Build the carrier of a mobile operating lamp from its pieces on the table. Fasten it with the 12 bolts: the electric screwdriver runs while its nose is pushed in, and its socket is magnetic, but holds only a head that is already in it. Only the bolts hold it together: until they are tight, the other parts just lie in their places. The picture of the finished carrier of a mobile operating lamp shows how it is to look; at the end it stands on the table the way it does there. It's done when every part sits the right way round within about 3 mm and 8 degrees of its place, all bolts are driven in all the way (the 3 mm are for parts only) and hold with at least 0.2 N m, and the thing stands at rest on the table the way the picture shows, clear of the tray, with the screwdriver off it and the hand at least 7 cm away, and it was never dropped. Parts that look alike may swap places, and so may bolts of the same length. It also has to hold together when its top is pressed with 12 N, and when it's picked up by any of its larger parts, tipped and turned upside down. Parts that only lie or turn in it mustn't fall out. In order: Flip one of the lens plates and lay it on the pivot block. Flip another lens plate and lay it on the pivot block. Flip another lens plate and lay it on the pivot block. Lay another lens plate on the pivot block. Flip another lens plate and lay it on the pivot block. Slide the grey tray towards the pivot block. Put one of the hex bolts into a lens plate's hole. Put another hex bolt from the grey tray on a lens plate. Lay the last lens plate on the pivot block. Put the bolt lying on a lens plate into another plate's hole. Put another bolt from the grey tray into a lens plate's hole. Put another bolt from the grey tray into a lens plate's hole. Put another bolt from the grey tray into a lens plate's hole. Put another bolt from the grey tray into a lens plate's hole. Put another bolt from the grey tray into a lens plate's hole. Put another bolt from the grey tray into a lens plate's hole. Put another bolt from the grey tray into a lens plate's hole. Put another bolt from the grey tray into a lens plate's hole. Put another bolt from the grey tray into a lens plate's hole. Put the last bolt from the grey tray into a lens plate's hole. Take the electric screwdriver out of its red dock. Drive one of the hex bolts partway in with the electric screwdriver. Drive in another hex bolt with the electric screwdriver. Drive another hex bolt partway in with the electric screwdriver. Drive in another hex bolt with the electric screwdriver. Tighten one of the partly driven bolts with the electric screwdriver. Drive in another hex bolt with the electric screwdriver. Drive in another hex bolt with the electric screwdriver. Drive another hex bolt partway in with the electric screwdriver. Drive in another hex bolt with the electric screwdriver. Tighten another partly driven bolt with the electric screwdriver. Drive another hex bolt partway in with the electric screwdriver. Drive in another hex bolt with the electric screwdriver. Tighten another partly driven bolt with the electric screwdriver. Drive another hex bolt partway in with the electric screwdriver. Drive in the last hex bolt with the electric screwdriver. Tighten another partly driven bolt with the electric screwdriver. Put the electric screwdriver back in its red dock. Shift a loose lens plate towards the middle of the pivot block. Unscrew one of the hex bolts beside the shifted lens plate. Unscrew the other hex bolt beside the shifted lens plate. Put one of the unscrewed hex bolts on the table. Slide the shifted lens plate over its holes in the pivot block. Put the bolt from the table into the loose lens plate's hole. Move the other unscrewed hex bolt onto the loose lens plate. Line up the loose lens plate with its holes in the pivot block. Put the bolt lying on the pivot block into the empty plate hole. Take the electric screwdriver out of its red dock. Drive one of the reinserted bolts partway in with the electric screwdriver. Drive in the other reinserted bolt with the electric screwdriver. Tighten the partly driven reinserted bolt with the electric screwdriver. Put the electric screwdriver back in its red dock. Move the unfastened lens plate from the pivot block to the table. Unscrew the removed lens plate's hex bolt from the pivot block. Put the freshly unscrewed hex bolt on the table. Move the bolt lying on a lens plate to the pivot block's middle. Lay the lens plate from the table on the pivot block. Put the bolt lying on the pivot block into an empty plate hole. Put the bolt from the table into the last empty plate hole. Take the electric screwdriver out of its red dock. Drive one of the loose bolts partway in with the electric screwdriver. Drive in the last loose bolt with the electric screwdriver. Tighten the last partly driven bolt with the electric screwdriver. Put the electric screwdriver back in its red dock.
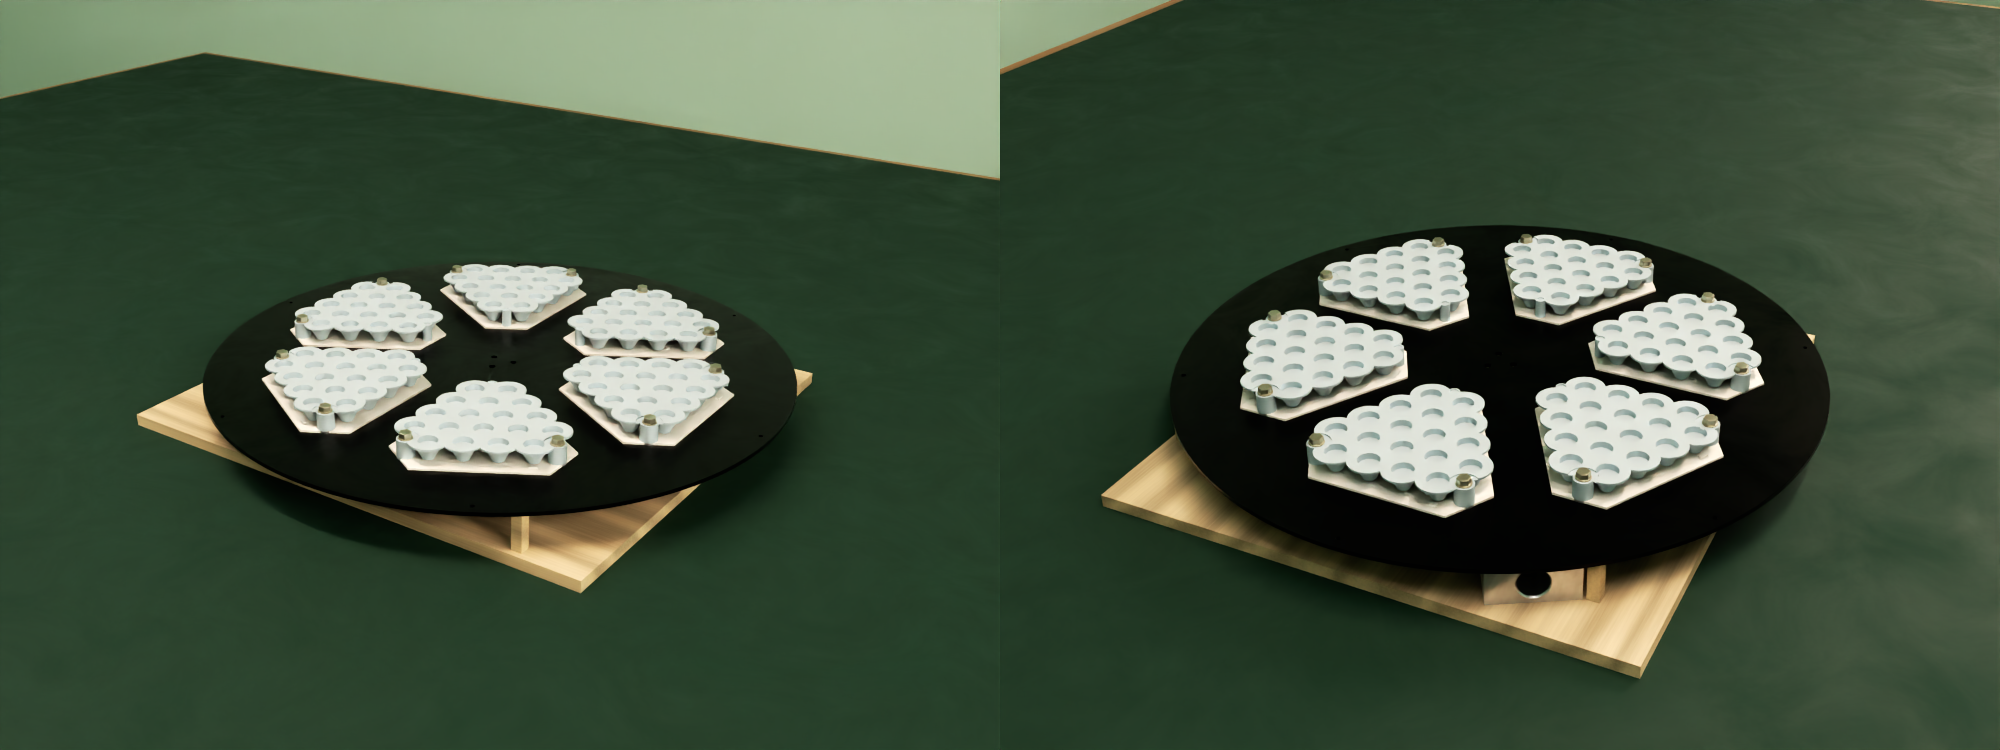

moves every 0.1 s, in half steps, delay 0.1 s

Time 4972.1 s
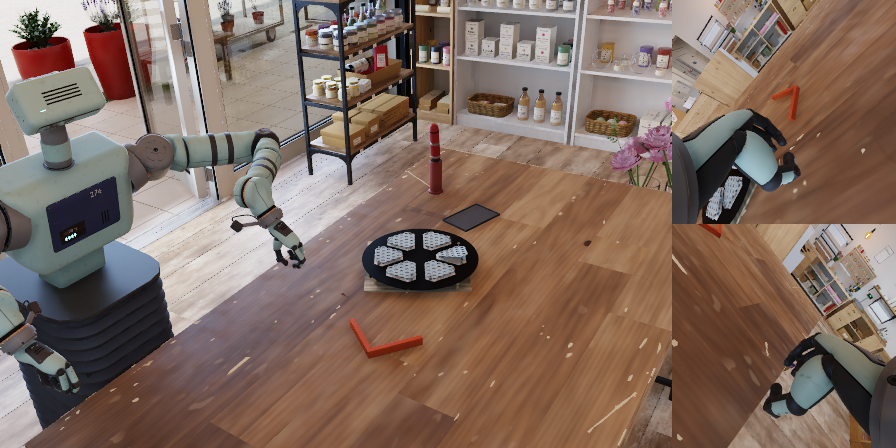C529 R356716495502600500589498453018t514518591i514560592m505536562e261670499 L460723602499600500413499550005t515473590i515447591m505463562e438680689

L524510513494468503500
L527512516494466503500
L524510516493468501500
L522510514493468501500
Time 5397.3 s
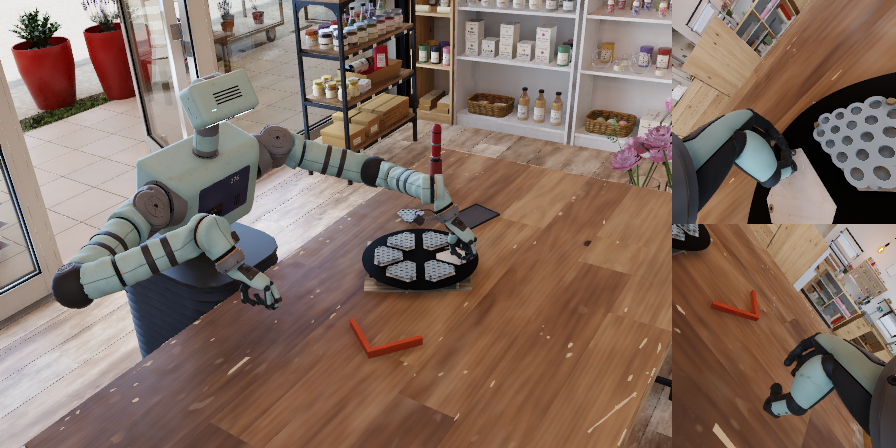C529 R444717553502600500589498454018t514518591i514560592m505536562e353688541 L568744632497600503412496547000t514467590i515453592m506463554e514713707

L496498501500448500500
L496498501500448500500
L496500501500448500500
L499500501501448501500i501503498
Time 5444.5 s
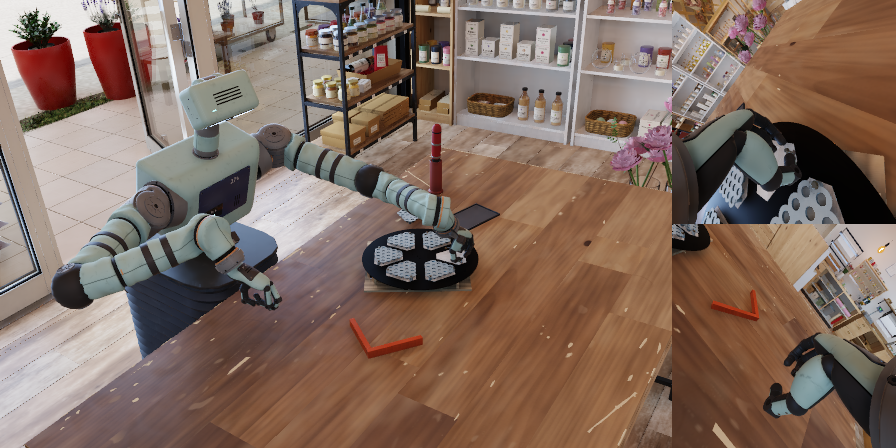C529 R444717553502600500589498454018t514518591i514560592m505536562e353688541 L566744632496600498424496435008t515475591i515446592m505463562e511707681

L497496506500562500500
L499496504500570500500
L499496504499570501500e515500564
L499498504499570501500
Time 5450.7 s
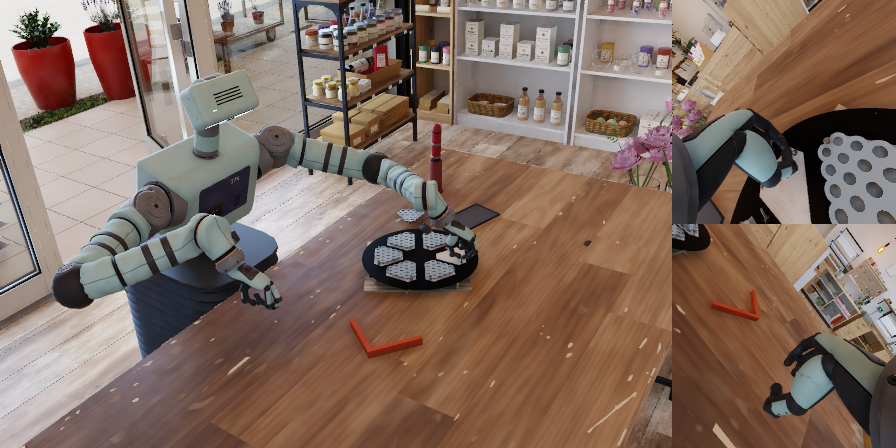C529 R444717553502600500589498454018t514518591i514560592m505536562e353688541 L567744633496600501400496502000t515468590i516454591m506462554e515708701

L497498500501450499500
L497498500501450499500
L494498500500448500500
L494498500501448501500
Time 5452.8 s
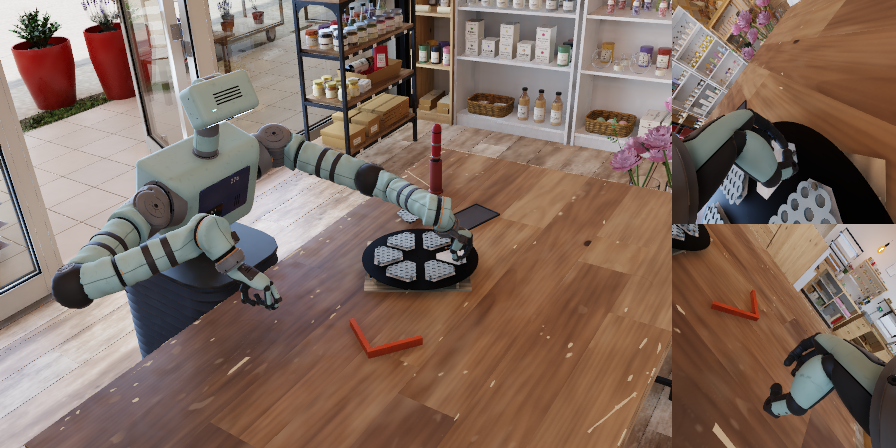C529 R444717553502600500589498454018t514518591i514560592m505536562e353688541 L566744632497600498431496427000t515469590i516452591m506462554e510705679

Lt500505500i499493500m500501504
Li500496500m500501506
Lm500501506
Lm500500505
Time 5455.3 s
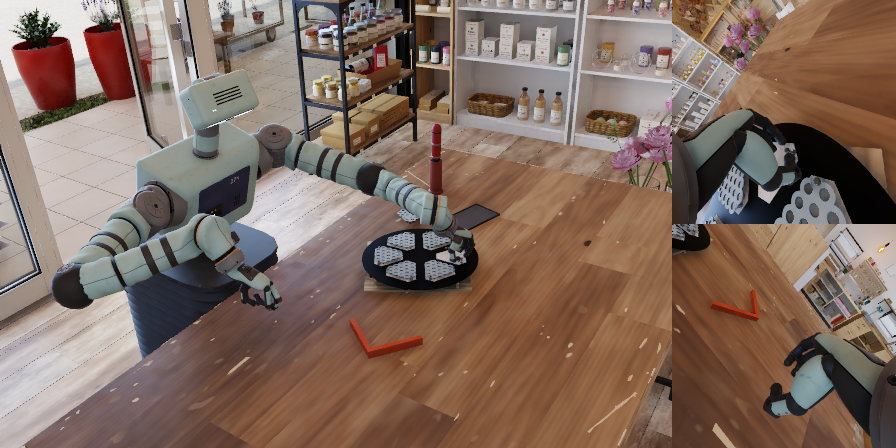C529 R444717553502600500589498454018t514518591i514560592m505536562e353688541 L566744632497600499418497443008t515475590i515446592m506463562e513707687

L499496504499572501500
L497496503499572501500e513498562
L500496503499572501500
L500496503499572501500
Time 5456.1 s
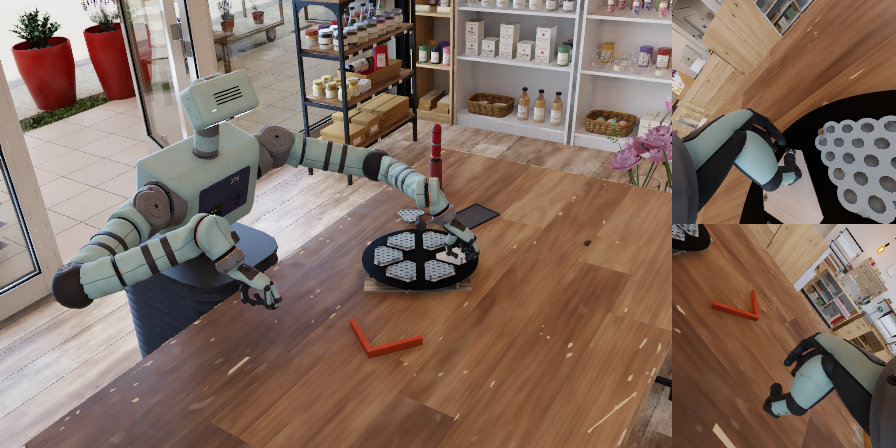C529 R444717553502600500589498454018t514518591i514560592m505536562e353688541 L567744631497600504412495548008t515475590i515446592m506463562e516708710

L500498503497572500500
L500498503499572501500
L499496501499570501500
L497496500500566500500
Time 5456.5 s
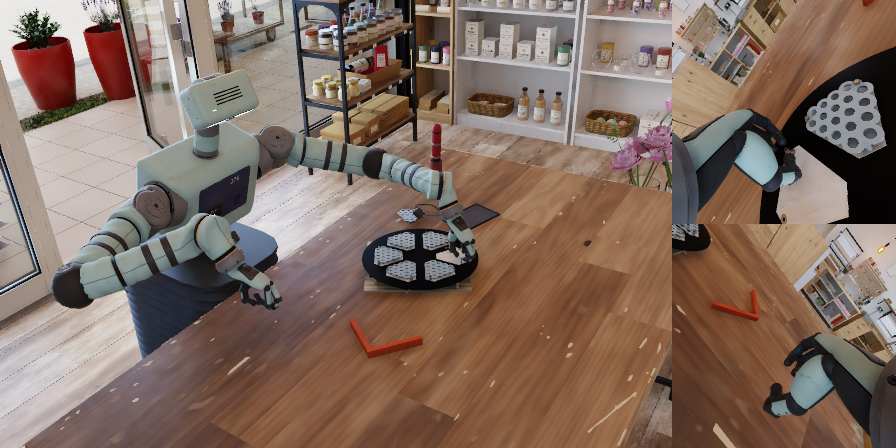C529 R444717553502600500589498454018t514518591i514560592m505536562e353688541 L567744631499600505451495587008t515475590i515446592m506463562e516708711

L499496501500552500500
L499496501500534500500
L499498501500516500500
hold
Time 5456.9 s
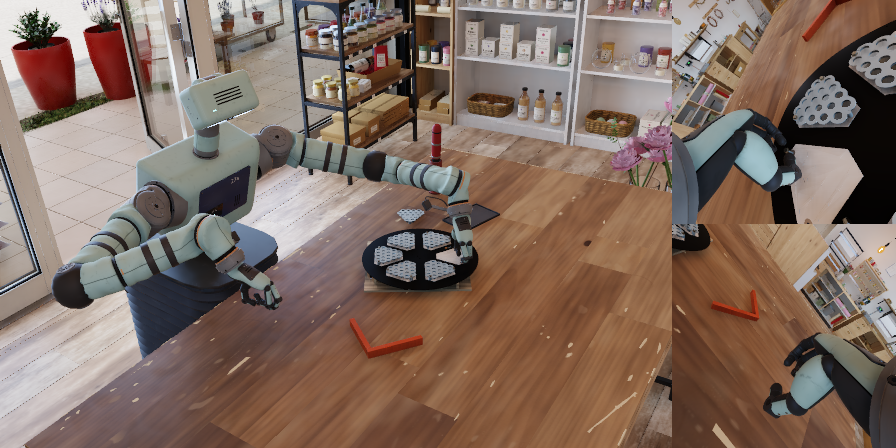C529 R444717553502600500589498454018t514518591i514560592m505536562e353688541 L567744630500600505483495598008t515475590i515446592m506463562e516708707

hold
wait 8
Lt500498500i500502500
L499496501t499495500i500505500
L500496500
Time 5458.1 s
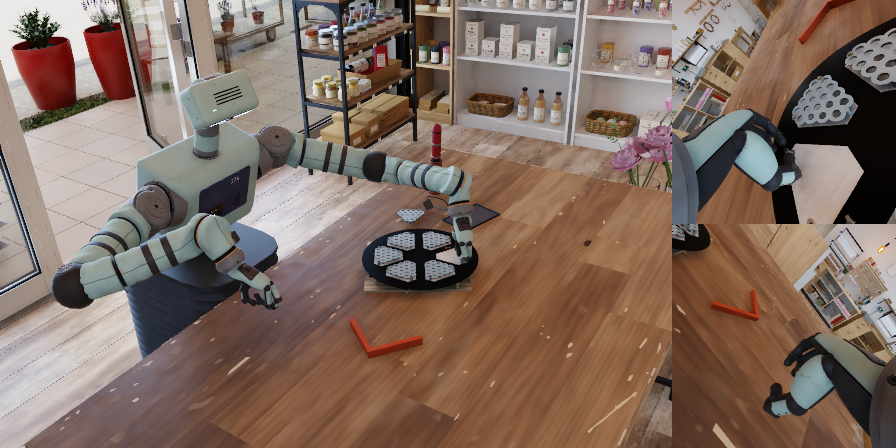C529 R444717553502600500589498454018t514518591i514560592m505536562e353688541 L567744630500600505483495598005t515473590i515448592m506463562e516708707

Lt500497500i501505500
Li500505500
Lt500498500i500505500
Lt500498500i500505500
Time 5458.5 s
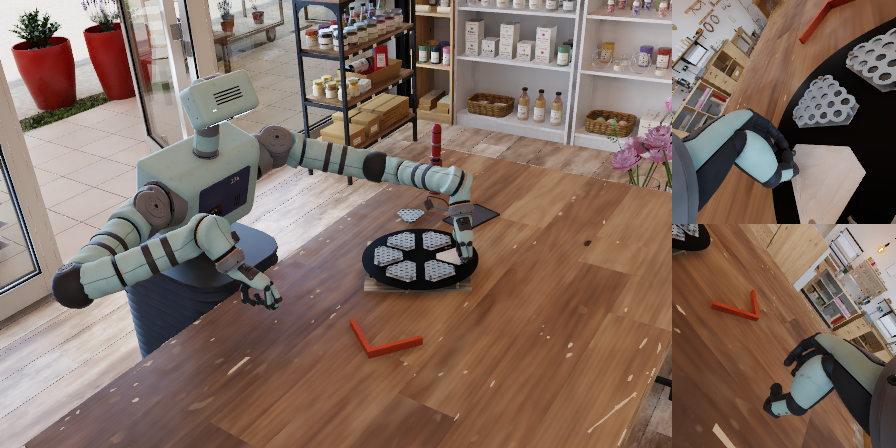C529 R444717553502600500589498454018t514518591i514560592m505536562e353688541 L567744630500600505483495598000t515470590i515453592m506463562e516708706

Lt500497500i500500499
Lt500496500i500499499
Lt500501500i500502499
Lt500499499i501506498m500500499
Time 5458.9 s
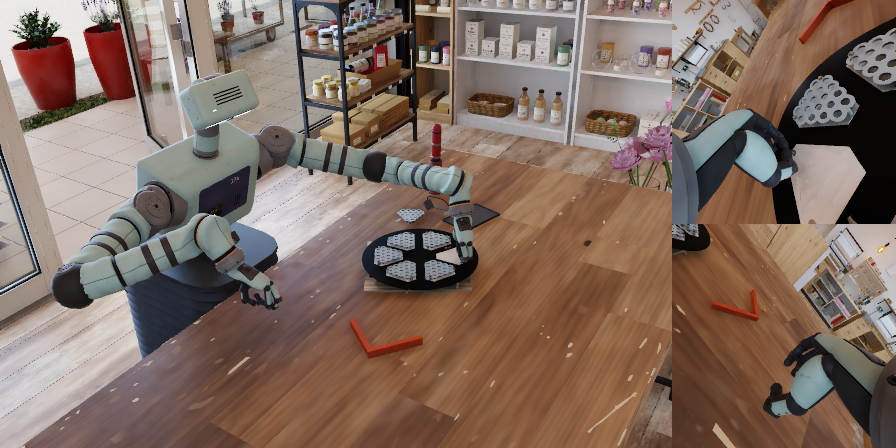C529 R444717553502600500589498454018t514518591i514560592m505536562e353688541 L567744630500600505483495598000t515468591i515453592m506463562e516708706

L497496500t500498498i501507497m500500497
hold
L497496503500490500500t501496498m500500497
L497496503500478500500m500500497
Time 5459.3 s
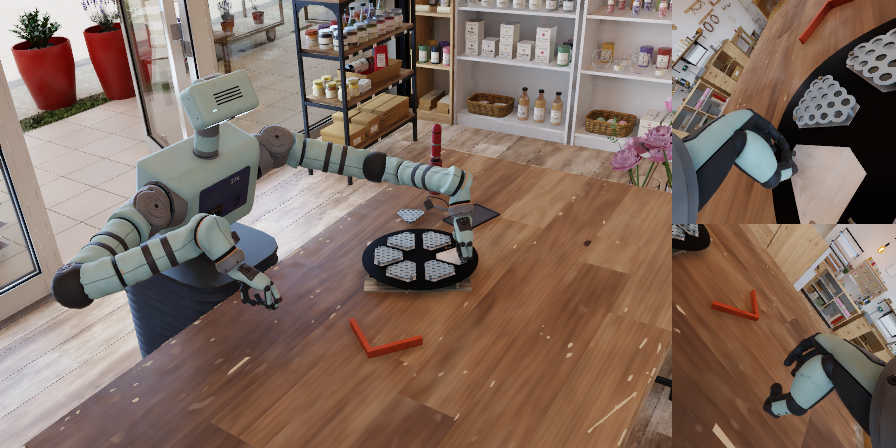C529 R444717553502600500589498454018t514518591i514560592m505536562e353688541 L567744630500600505480495598000t514469590i516455592m506463559e516708707

L497496503499466499500
L499496501499454499500i501504498m500500497
L499496501500448500500
L499496501500448500500m500500498
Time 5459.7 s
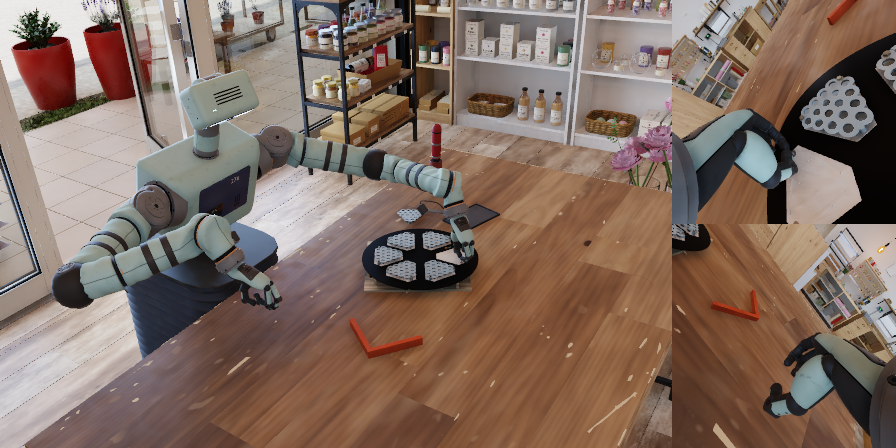C529 R444717553502600500589498454018t514518591i514560592m505536562e353688541 L568744630499600505449495586000t514468590i516455592m506463556e516708711

L499496501500448500500t501497499
L497496500500448500500i501505497
L499496501499448499500m500499499
L499496501499448499500
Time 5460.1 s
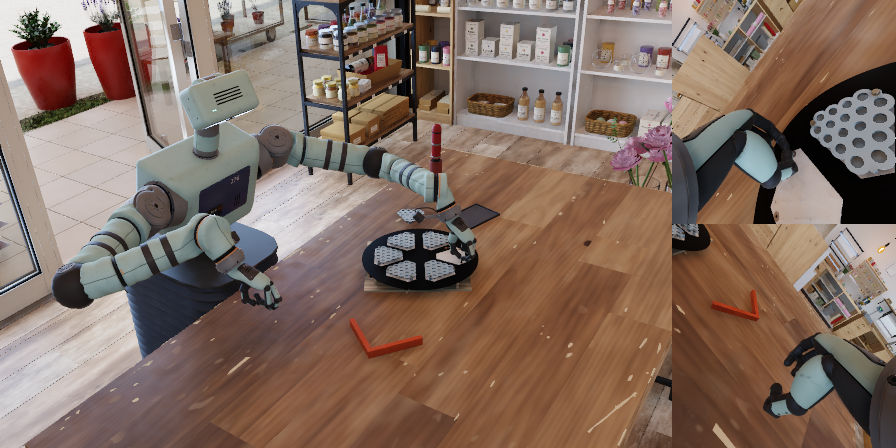C529 R444717553502600500589498454018t514518591i514560592m505536562e353688541 L568744631498600504420496559000t515468590i516455592m506463554e516707711

L497496500500448500500
L497496500500448500500
L499496501500448500500
L499496501500448500500
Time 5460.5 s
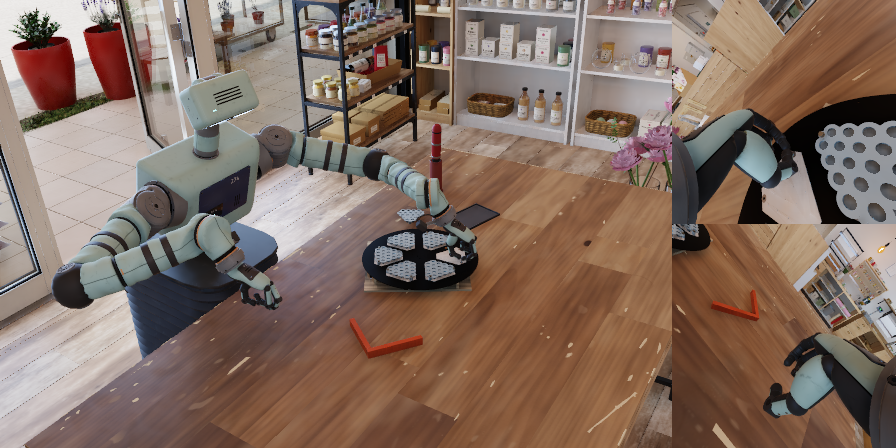C529 R444717553502600500589498454018t514518591i514560592m505536562e353688541 L568744631496600502403496523000t515469590i516456592m506462554e516707706

L497496503500448500500
L497498503500448500500
L497498503500448500500t501496498e495494452
L499496504500448500500t500497499
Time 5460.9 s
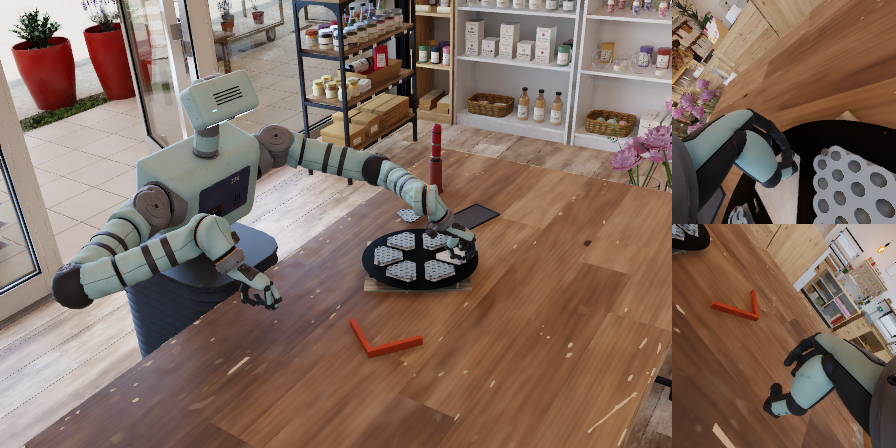C529 R444717553502600500589498454018t514518591i514560592m505536562e353688541 L567744632496600500401496483000t515468590i517456592m506462554e515706697

L499496504500448500500
L497496503500448500500
L497496503500448500500
L496498504501448499500t501497499i500504498
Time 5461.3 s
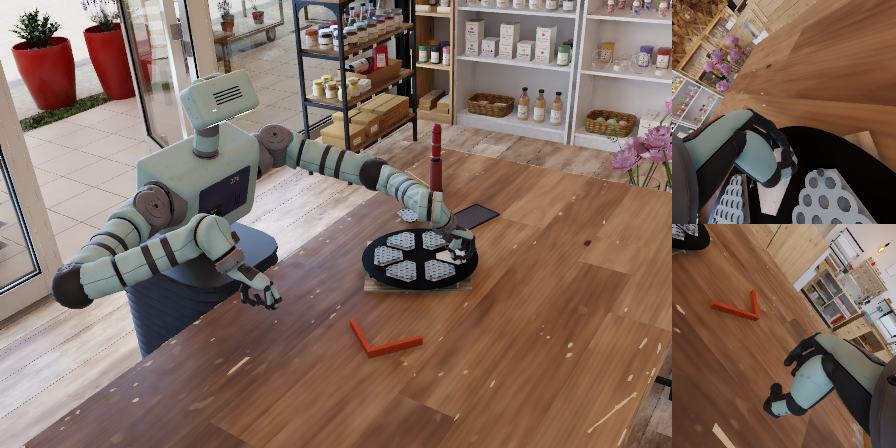C529 R444717553502600500589498454018t514518591i514560592m505536562e353688541 L567744632496600498416495446000t514467590i517457592m506462554e513705686

L496496504501458499500
L494496503500470500500
L494496503499484499500
hold
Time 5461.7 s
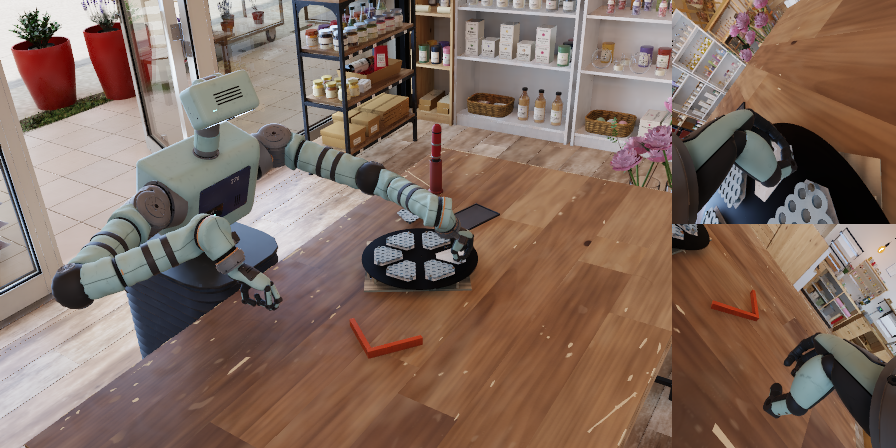C529 R444717553502600500589498454018t514518591i514560592m505536562e353688541 L566745632497600498432496427000t515466589i516457591m506462554e511704679

L496496504500500500500t501497499i501504498
L496496504500500500500
Lt500497499
hold
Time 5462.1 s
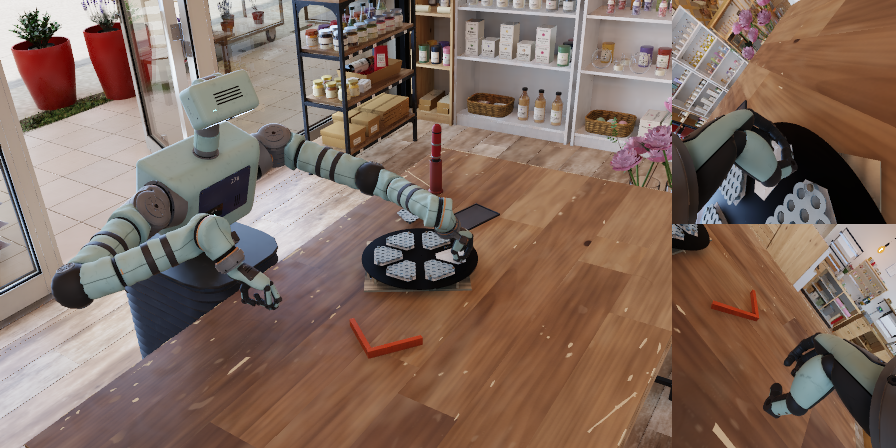C529 R444717553502600500589498454018t514518591i514560592m505536562e353688541 L566744632497600498432496427000t515466590i517458592m506462554e510704678

hold
hold
hold
hold
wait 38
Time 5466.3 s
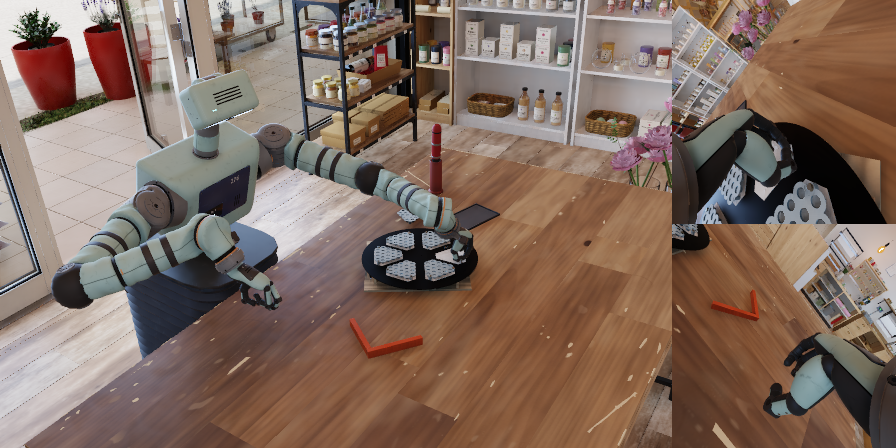C529 R444717553502600500589498454018t514518591i514560592m505536562e353688541 L566744632497600498432496427000t515466590i517458591m506462554e510704678

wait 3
Lt500498499i500502498m500500501
L496494504t500502500i499497499m500501504
Lt500507501i499490500m500502506
Lt500509502i498489501m499501507
Lt500507501i498490501
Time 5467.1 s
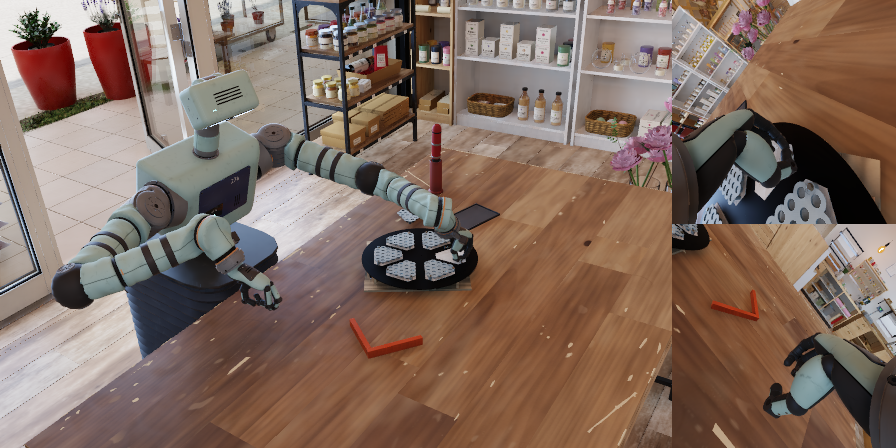C529 R444717553502600500589498454018t514518591i514560592m505536562e353688541 L566744632497600498432496427000t514470590i516453591m506464558e511704678

hold
Li500499500
Lm500500501
hold
hold
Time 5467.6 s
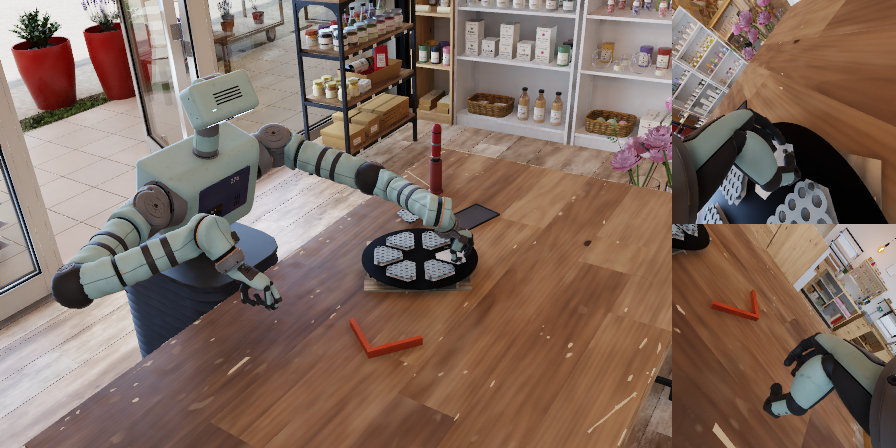C529 R444717553502600500589498454018t514518591i514560592m505536562e353688541 L566744632497600498432496427008t514475591i515446592m505464562e511704678

hold
hold
hold
hold
hold
hold
hold
hold
L497496506
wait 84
L497498503500512500500
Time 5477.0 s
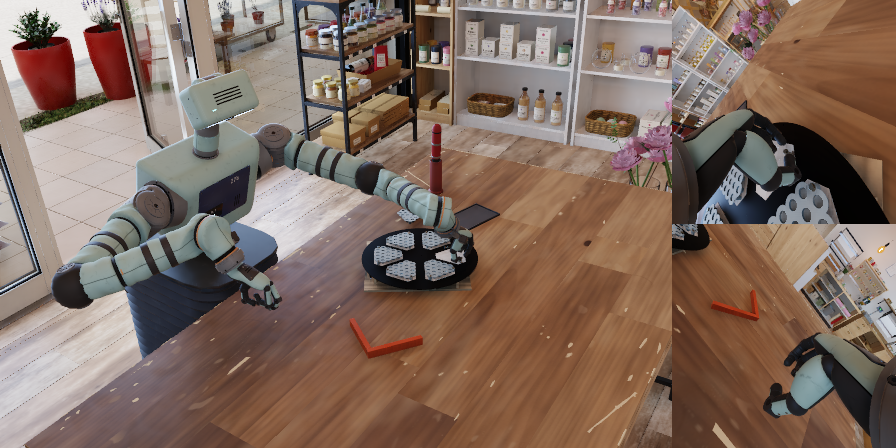C529 R444717553502600500589498454018t514518591i514560592m505536562e353688541 L566744633497600498432496427008t514475591i515446592m505464562e511704679

L497498503500530500500
L499496504500548500500
L499494504499564501500
L499496504499572501500
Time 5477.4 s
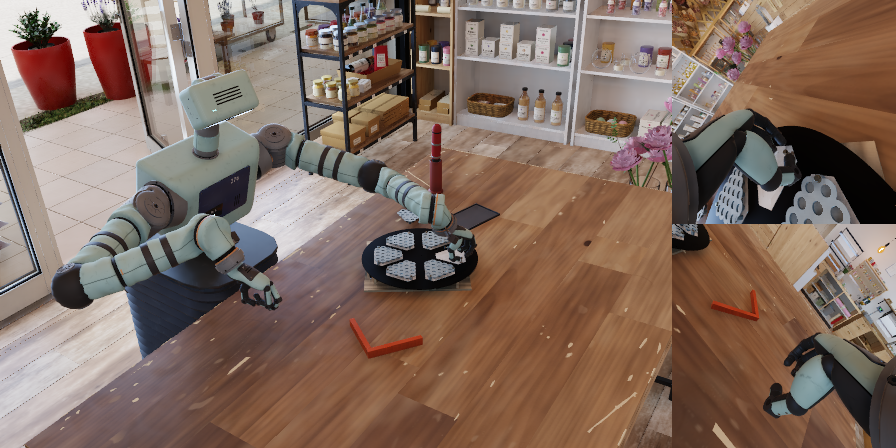C529 R444717553502600500589498454018t514518591i514560592m505536562e353688541 L567744632496600500411496455008t514475591i515446592m505464562e514706689

L500498503497574500500
L499498501499574501500
L497498503500574500500
L500498503499574501500
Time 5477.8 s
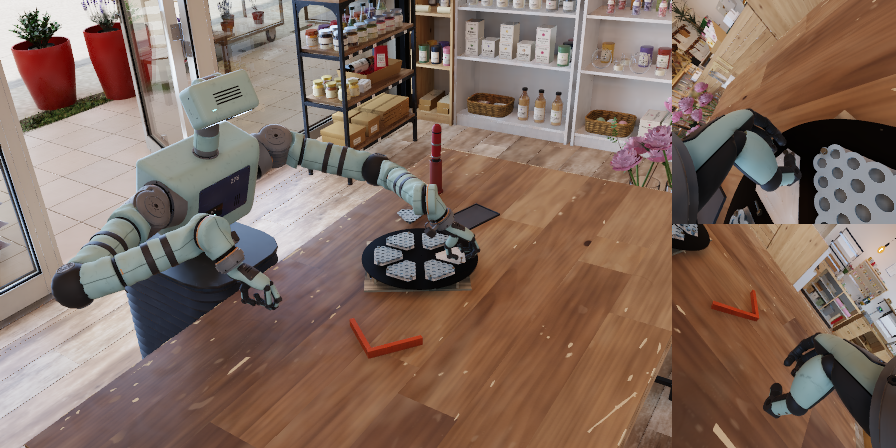C529 R444717553502600500589498454018t514518591i514560592m505536562e353688541 L567744632497600502401496510008t514475591i515446592m505464562e516707703

L500496503499574501500
L500496503497574500500
L500496503497574500500
L500496503499574501500
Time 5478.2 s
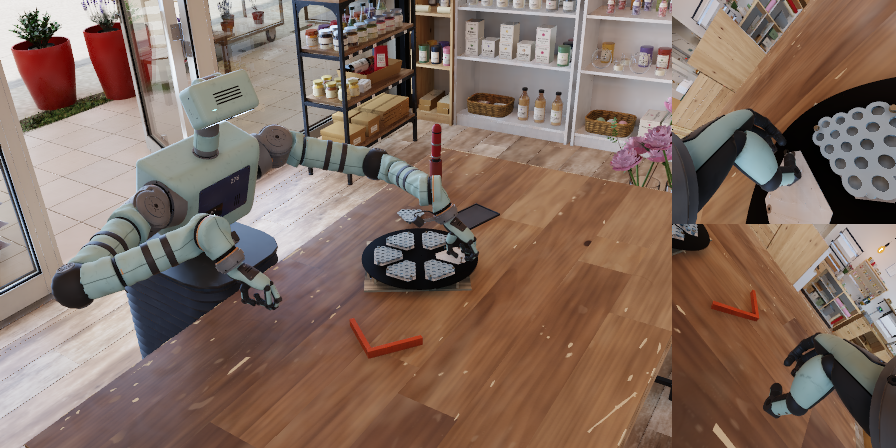C529 R444717553502600500589498454018t514518591i514560592m505536562e353688541 L568744631498600504422496563008t514475591i515446592m505464562e516708712

L500496503499574501500
L499496501499572501500
L499498501499572501500
L499498501500574500500
